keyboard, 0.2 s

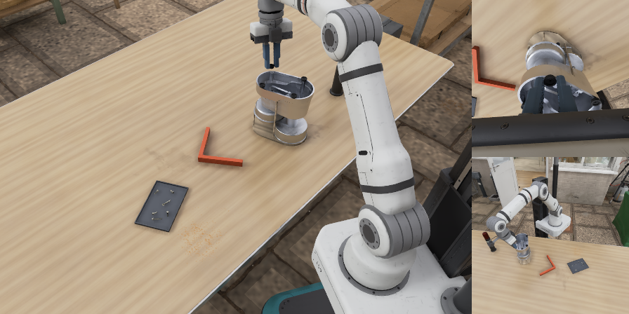R 112 712 1024, 7 97 -24, 96 -1 27, 17. Base. Camera 1679, 1 74 67, 100 -1 0

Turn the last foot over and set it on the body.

> d2 f3 s5 x3
